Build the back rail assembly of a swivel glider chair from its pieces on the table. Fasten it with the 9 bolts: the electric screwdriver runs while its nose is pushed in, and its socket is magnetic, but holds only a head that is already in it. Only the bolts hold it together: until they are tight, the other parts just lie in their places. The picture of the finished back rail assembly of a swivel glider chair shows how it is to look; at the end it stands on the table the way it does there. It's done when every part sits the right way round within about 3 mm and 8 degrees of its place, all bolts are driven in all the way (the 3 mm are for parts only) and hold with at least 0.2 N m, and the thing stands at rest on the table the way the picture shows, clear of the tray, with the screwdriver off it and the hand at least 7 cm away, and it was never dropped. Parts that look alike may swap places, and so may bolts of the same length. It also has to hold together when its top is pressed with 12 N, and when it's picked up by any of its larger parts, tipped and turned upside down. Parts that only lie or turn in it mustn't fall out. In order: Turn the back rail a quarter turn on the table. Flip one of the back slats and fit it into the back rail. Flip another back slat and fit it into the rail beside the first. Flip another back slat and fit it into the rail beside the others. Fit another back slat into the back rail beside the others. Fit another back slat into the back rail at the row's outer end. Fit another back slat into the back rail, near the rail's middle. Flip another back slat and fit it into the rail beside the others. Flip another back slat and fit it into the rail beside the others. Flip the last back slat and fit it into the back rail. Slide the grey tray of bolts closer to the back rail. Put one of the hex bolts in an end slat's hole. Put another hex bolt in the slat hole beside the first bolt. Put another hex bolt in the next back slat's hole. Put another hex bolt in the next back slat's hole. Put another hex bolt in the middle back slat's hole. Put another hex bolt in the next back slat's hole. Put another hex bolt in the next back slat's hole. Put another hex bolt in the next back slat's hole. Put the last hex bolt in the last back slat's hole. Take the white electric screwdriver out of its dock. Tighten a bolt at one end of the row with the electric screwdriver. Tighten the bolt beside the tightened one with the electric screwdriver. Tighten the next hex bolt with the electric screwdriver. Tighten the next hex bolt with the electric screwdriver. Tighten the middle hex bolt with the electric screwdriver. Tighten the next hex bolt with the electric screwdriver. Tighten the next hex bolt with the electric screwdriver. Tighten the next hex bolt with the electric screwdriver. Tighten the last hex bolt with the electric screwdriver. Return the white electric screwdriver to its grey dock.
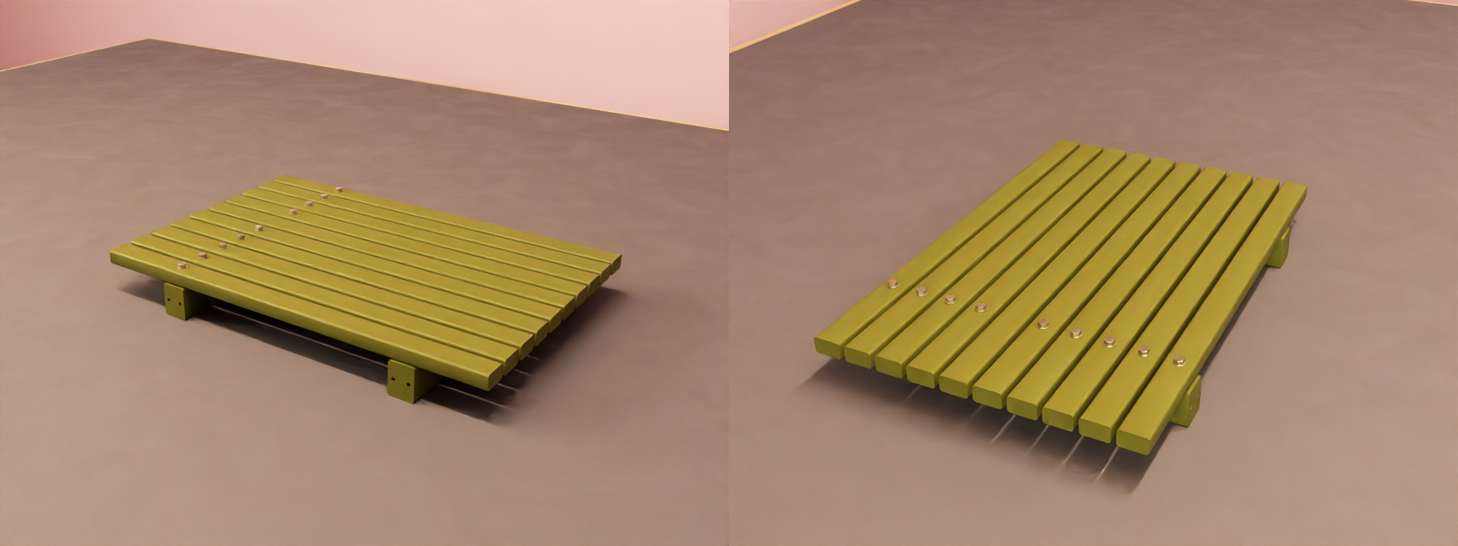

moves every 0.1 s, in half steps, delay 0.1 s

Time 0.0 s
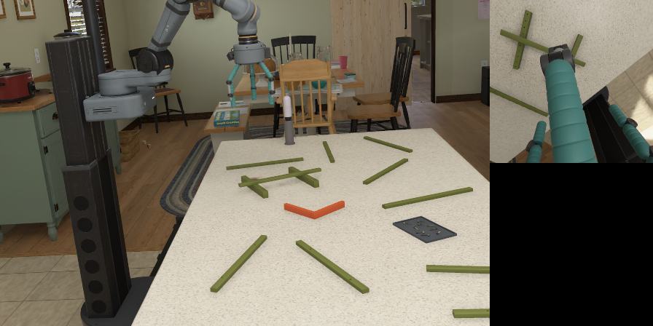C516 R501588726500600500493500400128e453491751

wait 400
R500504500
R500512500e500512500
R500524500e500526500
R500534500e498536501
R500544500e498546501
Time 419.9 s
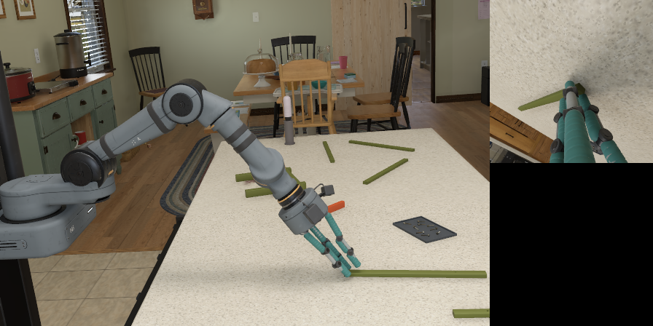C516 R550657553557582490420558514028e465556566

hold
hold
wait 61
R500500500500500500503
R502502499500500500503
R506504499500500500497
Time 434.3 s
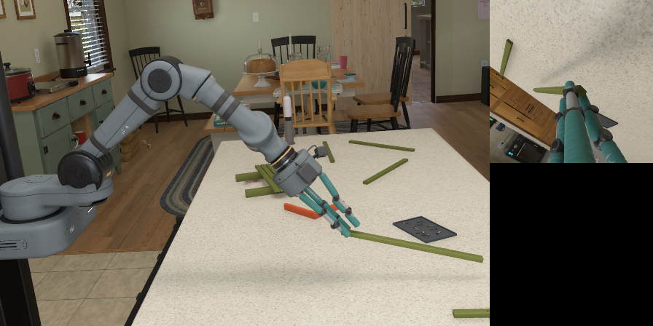C516 R550627553564576489425565512021e452539565

R481436510500480496500
R468460518501466497500
R457480522500456500500
R451492527503450501500e449512426
R451498532504444500500
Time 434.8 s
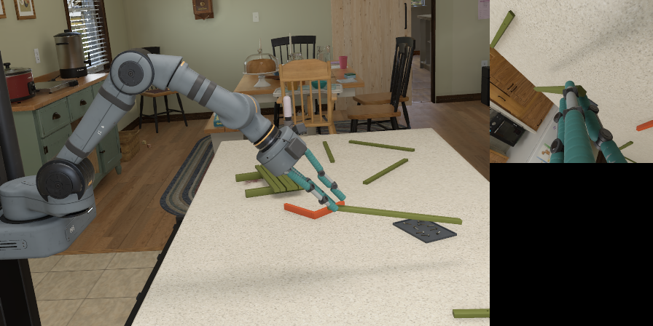C516 R540617557565576508425565488021e439536551

R451498532504442498500
R450498530502442499500
R449498528502442499500
R449498528502444499500
R451498527502444499500
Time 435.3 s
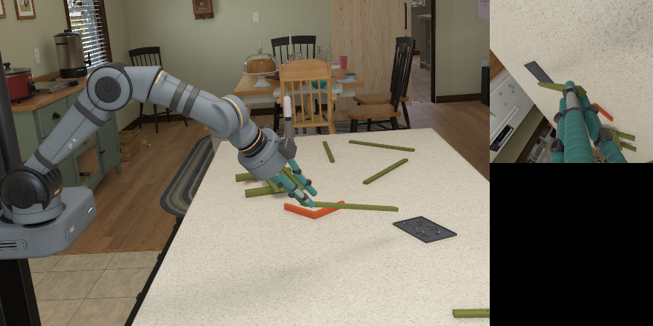C516 R526617565551576540441565452021e432542539

R451502527502444499500
R455512521503450501500
R459524515501458502500
R466546508498468501500
R474566500496478502500
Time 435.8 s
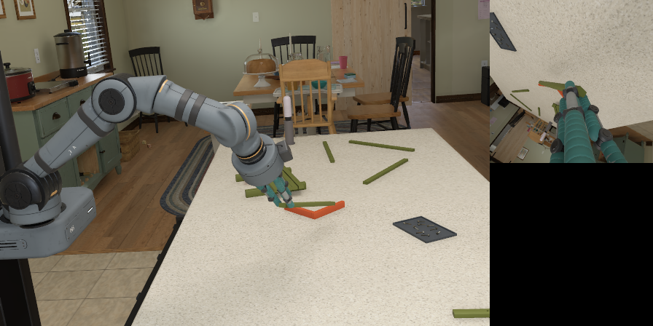C516 R514622570530576558466565432021e437548535

R483582490493490505500
R488592483492498506500
R492594482493500503500
R492592482492500501500
R492578486493500503500
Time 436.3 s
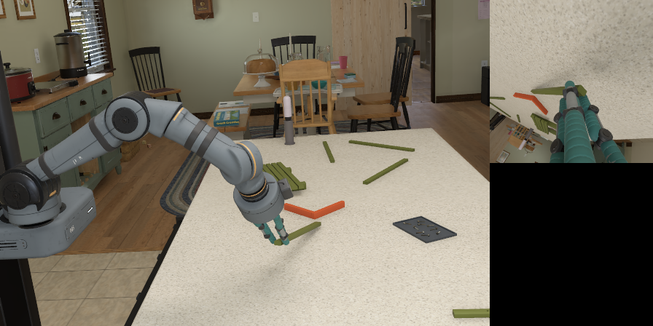C516 R511646567524580555468560427021e443558533

R494562492493500503500
R498544494
R499528498
R499514498
R500508500
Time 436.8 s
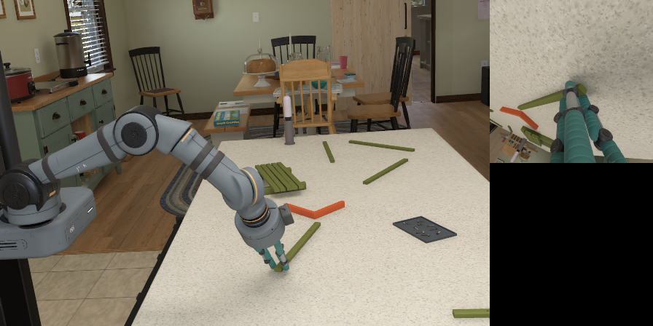C516 R510657565523582553467557425021e445563533

hold
hold
hold
hold
R500500500500500500515
R500500500500500500513
